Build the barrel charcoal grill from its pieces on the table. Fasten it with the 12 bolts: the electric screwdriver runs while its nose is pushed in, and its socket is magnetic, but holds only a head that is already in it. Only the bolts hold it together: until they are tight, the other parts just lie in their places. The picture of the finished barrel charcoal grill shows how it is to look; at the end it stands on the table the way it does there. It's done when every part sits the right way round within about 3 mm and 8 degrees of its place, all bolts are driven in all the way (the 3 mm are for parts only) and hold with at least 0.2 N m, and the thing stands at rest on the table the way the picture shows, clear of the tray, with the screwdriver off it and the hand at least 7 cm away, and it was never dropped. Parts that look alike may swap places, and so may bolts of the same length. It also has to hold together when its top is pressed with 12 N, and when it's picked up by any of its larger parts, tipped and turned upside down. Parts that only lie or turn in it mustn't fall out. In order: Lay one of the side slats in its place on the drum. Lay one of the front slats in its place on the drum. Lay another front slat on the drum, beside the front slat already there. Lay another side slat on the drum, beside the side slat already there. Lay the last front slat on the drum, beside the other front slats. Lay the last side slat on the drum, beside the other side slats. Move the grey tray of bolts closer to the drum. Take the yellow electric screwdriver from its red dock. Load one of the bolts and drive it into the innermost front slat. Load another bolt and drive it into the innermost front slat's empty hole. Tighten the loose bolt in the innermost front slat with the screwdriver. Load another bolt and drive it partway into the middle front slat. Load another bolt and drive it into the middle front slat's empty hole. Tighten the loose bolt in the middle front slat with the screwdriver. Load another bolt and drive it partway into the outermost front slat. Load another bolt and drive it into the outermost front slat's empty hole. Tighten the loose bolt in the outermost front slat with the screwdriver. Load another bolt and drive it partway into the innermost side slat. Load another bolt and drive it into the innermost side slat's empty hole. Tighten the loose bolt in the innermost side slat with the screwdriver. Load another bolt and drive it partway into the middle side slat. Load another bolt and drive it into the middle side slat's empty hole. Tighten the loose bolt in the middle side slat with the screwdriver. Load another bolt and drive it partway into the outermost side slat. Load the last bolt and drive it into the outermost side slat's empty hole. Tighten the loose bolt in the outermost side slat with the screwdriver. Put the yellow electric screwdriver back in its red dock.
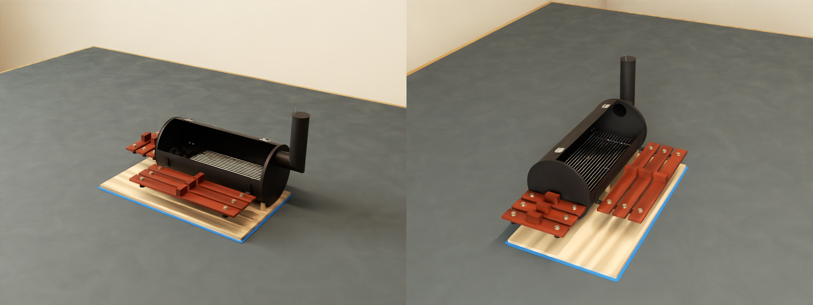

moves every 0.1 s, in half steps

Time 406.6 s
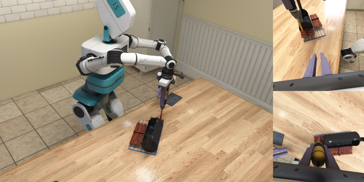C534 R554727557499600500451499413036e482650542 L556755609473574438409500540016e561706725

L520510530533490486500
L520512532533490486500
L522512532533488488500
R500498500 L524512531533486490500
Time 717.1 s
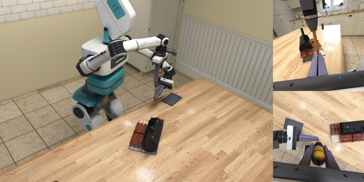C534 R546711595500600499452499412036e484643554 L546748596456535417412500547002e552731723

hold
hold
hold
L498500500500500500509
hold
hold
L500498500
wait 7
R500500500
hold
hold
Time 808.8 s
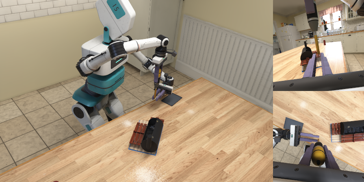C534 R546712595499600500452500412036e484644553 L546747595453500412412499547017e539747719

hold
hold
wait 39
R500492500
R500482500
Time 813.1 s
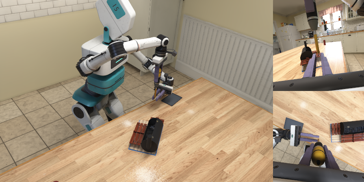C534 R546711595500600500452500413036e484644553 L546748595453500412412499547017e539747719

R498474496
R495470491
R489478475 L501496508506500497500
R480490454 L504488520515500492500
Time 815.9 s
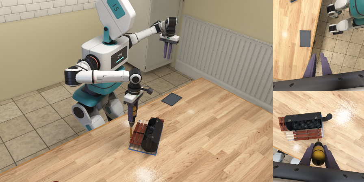C534 R507726515499600500452500412036e433664515 L568705666500600499412501547017e556673733

L501498506502500500500
hold
L500500498
hold
hold
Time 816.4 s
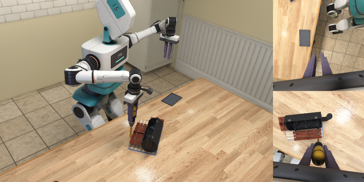C534 R507726515499600500452500412036e433664515 L568705666500600499412500547017e556672733

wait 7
R500498500
R505504495
R511510491
R509514493
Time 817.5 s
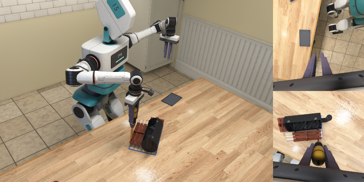C534 R509728514499600500452500412036e434665515 L568705666500600499412500547017e556672733

R504512498
R502506500
hold
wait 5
R500496498
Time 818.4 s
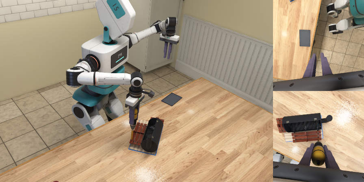C534 R509730514499600500452500412036e435665515 L568705666500600499412500547017e556672733

hold
hold
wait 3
R500502500
R500506500
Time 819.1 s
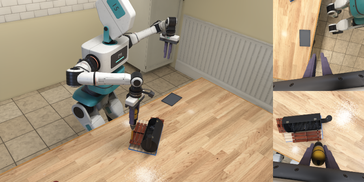C534 R509730513499600500452500412036e435665515 L568705666500600499412500547017e556672733

hold
R498500500
hold
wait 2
R500498502
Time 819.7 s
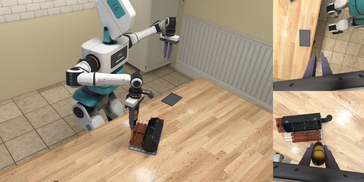C534 R509731513499600500452500412036e435666515 L568705666500600499412500547017e556672733

R502500502
R502502502
R502502500
R500502500
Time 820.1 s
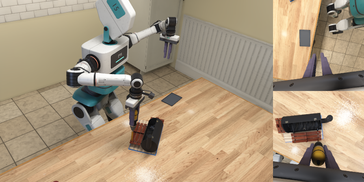C534 R510732513499600500452500412036e435666515 L568705666500600499412500547017e556672733

hold
hold
hold
hold
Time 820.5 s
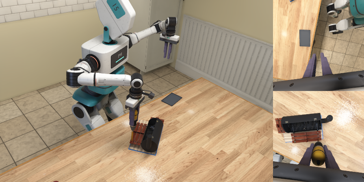C534 R510732513499600500452500412036e435666515 L568705666500600499412500547017e556672733

hold
R498502500
R496502502
R494504503
R494504503
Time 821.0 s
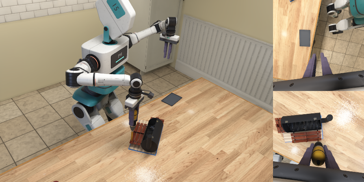C534 R509732514500600499452499412036e434666514 L568705666500600499412500547017e556672733

R496502500
R498502498
R502502498
R504504498
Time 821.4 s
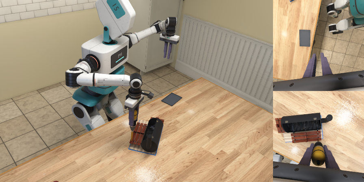C534 R509732513500600500452500412036e434666514 L568705666500600499412500547017e556672733

R506504499
R506502499
hold
R504500502
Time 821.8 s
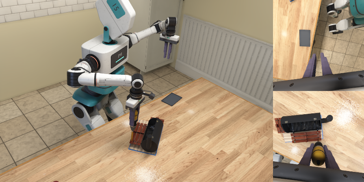C534 R510732513498600500452499413036e436666515 L568705666500600499412500547017e556672733

R502500502
R500500502
R498500500
R494500501
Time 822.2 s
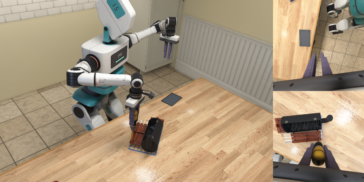C534 R509732513499600500452499412036e435666515 L568705666500600499412500547017e556672733

R494502501
R494502501
R498502500
R502502498
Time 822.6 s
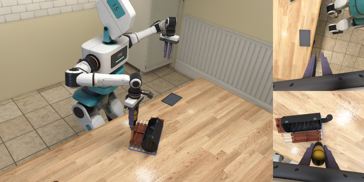C534 R509732513500600500452500412036e434667514 L568705666500600499412500547017e556672733

hold
R502502500
hold
hold
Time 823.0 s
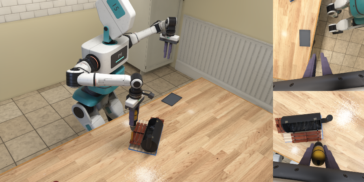C534 R509732513499600500452500412036e435666514 L568705666500600499412500547017e556672733

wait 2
R500502498
R500504498
R500506498
R500508500
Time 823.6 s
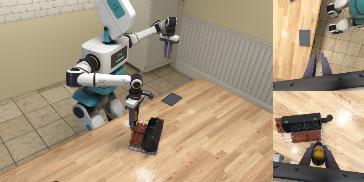C534 R509732513499600500452500412036e435666514 L568705666500600499412500547017e556672733

R500510500
hold
hold
hold
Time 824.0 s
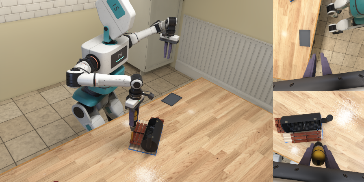C534 R509733513499600500452500412036e435667514 L568705666500600499412500547017e556672733

hold
hold
hold
hold
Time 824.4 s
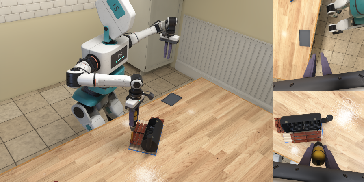C534 R509733513499600500452500412036e435667514 L568705666500600499412500547017e556672733

hold
hold
hold
hold
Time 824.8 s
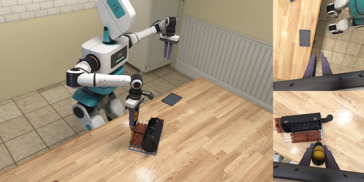C534 R509733513499600500452500412036e435667514 L568705666500600499412500547017e556672733

hold
hold
R498500498
R498494498
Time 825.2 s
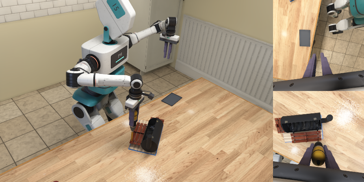C534 R509732513500600500452500412036e435667514 L568705666500600499412500547017e556672733

R498496500
hold
hold
hold
hold
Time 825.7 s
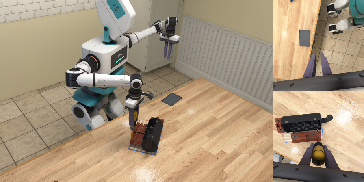C534 R509732513500600500452500412036e434667514 L568705666500600499412500547017e556672733

hold
R498502500
R498506498
R500508498
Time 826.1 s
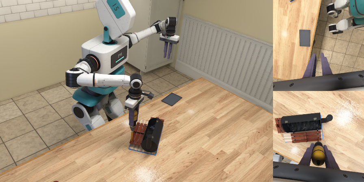C534 R509733513500600500452500412036e434667514 L568705666500600499412500547017e556672733

R500510500
hold
R498508500
hold
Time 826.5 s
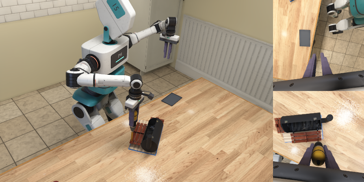C534 R509733513500600500452500412036e435667514 L568705666500600499412500547017e556672733

hold
R500506500
hold
R500508500
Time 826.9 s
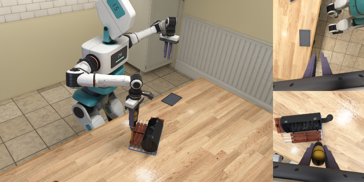C534 R509733513500600500452500412036e435667514 L568705666500600499412500547017e556672733

hold
hold
hold
hold
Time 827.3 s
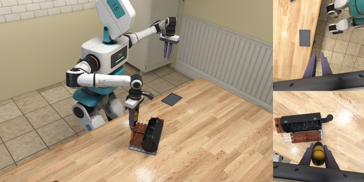C534 R509733513500600500452500412036e435667514 L568705666500600499412500547017e556672733

hold
hold
hold
hold
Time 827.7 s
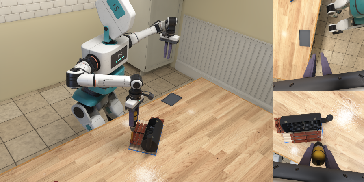C534 R509733513500600500452500412036e435667514 L568705666500600499412500547017e556672733

R498506500
hold
hold
hold
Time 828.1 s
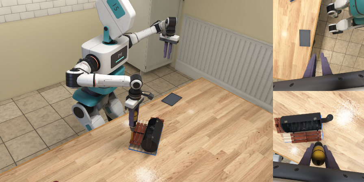C534 R509733513500600500452500412036e435667514 L568705666500600499412500547017e556672733

R500508498
hold
R498506500
hold
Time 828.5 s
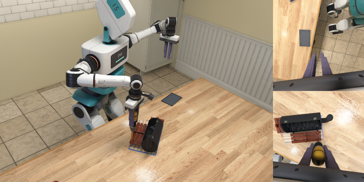C534 R509734513500600500452500412036e435667514 L568705666500600499412500547017e556672733

hold
hold
hold
R500500500
